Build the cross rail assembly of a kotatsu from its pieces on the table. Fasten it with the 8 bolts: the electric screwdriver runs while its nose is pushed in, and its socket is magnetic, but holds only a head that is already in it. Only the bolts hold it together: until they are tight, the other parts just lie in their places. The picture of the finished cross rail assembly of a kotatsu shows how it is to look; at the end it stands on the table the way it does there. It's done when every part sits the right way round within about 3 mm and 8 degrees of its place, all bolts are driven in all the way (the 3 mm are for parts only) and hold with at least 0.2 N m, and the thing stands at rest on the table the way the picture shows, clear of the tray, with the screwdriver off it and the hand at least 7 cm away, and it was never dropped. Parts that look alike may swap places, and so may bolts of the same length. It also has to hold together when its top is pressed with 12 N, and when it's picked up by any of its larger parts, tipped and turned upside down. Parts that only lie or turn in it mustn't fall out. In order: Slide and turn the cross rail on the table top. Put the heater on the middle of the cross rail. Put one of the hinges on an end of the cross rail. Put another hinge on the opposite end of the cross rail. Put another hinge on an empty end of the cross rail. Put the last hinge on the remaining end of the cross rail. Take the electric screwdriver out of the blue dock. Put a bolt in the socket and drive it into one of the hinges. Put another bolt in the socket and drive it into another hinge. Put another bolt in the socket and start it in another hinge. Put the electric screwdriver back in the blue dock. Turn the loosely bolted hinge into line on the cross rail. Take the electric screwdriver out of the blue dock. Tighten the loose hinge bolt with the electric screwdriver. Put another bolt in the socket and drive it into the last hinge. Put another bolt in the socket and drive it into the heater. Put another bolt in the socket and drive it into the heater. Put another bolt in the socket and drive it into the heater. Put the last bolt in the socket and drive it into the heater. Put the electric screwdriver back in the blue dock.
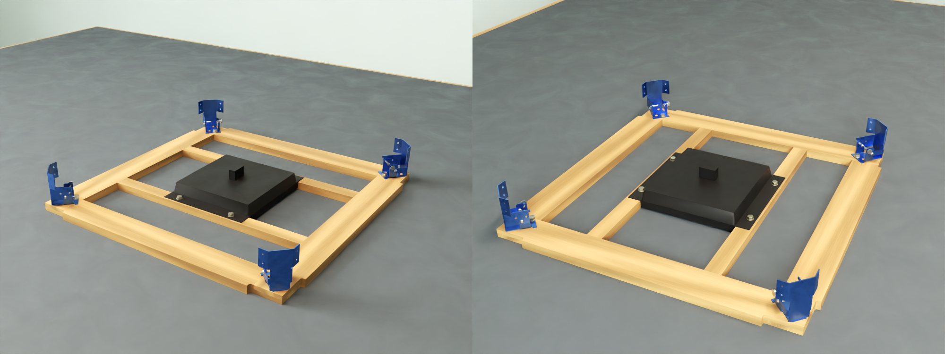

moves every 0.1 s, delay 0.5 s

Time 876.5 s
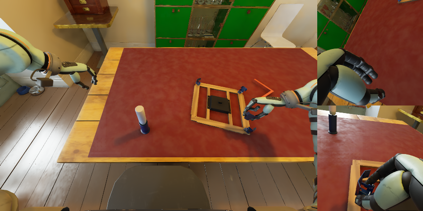C557 R596598305469588463423500564010t513523604i513552606m506538553e619590240 L430576327499600502444501417020t513477605i518445605m504444605e366535250 E500546

hold
hold
hold
hold
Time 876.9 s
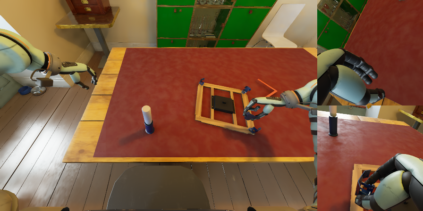C557 R596598305469588464423500564010t513523604i513552606m506538553e620590241 L430576327499600502444501417020t513477605i518445605m504444605e367535250 E500546

hold
hold
hold
hold
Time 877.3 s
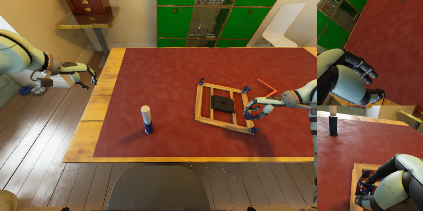C557 R596598305469588464423500564010t513523604i513552606m506538553e619590241 L429576327499600502444501417020t513477605i518445605m504444605e367535250 E500546

hold
hold
hold
hold
hold
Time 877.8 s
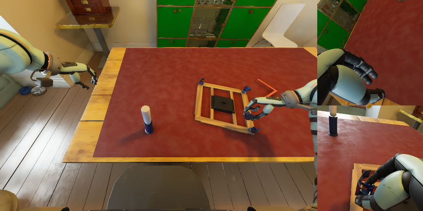C557 R596598305469588464423500564010t513523604i513552606m506538553e620590241 L429576327499600502444501417020t513477605i518445605m504444605e367535250 E500546

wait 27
R495500500500501500500
R490502502500502500500
R481505505500504500500
R471508508500506500500
R464511510500507500500e478524508
R460513511500508500500
R459514512500509500500
R458515513501510500500i502486495e469526508
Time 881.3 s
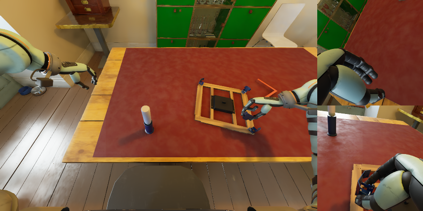C557 R593599306469588464425500566010t513523604i513552606m506538553e617593241 L429576327499600502444501417020t513477605i518445605m504444605e367535250 E500546

R459515512501509500500
R461515512500508500500e466522507
R469516509500507500500
R479518505501505500500
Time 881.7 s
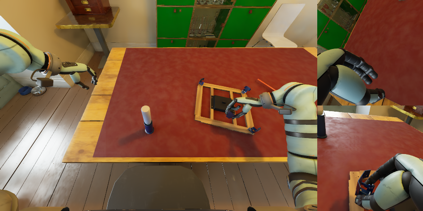C557 R576605311465588467433501574010t513523604i513552606m506538553e608603244 L429576327499600502444501417020t513477605i518445605m504444605e367535250 E500546

R489520502501503500500
R495520500
R498517500e486507496
R499512500
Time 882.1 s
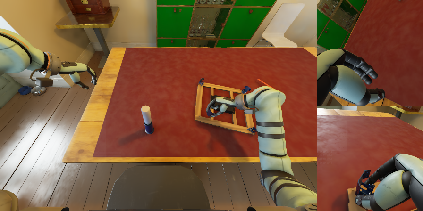C557 R559612316461588472443501582010t513523604i513552605m506538553e594613246 L429576327499600502444501417020t513477605i518445605m504444605e367535250 E500546

R500506499
hold
hold
Rt501514496
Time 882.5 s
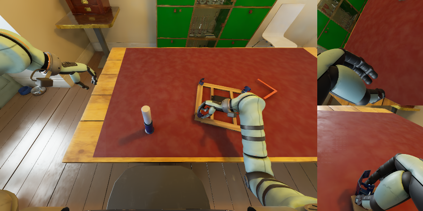C557 R554622317460588474446501584010t513523604i513552605m506538553e586617244 L429576327499600502444501417020t513477605i518445605m504444605e367535250 E500546

hold
hold
hold
hold
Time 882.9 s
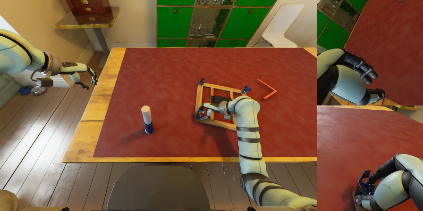C557 R554624317460588474446501584010t513523604i513552605m506538553e585618243 L429576327499600502444501417020t513477605i518445605m504444605e367535250 E500546

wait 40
R501501499500501501500
R501503499
R501502499501500501500
R501501499
R500501500
R500501500
hold
hold
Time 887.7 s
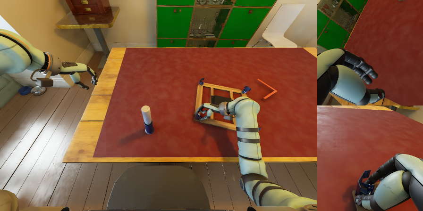C557 R554626317459587474447500585010t513523604i513552605m506538553e584618242 L429576327499600502444501417020t513477605i518445605m504444605e367535250 E500546

hold
hold
hold
hold
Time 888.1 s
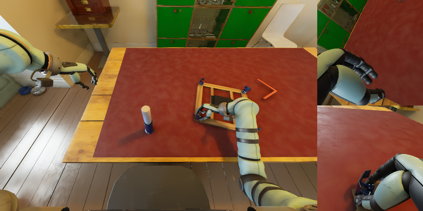C557 R554626318459587475447499585010t513523604i513552605m506538553e584618242 L429576327499600502444501417020t513477605i518445605m504444605e367535250 E500546

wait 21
Ri502487496
hold
hold
hold
hold
hold
hold
hold
hold
hold
hold
hold
hold
hold
hold
hold
hold
Rt500514496
hold
hold
hold
hold
hold
hold
Rt500509498i501491498
R501500500t500502500i500498500
Rt500499500i500501500
Rt500499500i500501500
Rt500498500i500502500
Rt500498500i500503500
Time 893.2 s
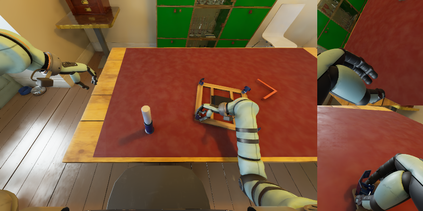C557 R554626318459587475447499585010t513523604i513552606m506538553e584618242 L429576327499600502444501417020t513477605i518445605m504444605e367535250 E500546

R500499499t500493499i500510499m500500502
Rt499490500i500514499m500499506
Rt499490500i500513499m500498506
Rt499495500i500505500m499499506
R501497499t500499500i500499500m499500505
